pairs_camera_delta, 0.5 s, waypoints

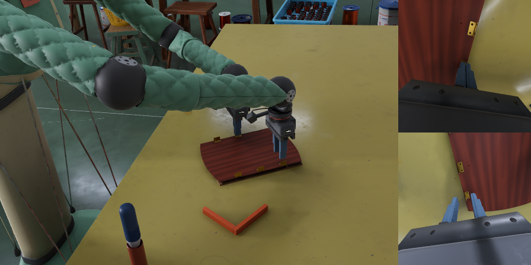R 250 59 1402, 9 84 53, -27 -49 83, 30. L 134 -5 1587, 9 84 53, -27 -50 83, 0. Camera 1655, -9 -84 -54

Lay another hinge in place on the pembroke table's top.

R: position x=+0 y=+0 z=+0 rotation rx=+0.1 ry=+0.0 rz=+0.0 | L: position x=-1 y=+2 z=+2 rotation rx=+0.0 ry=+0.0 rz=+0.1
